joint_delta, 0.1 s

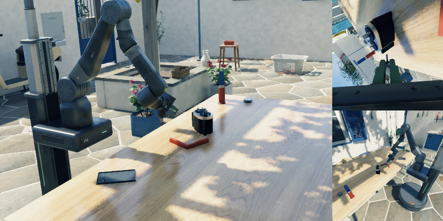R joints -7 45 98 78 59 -24, 472 227 903, 7 85 -52, -42 -45 -79, 8. Torso joints 455. Base. Camera 1391 -1274 1441, -52 80 -29, 85 53 -5

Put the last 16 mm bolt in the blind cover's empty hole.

R468517496583514617492 B500500500
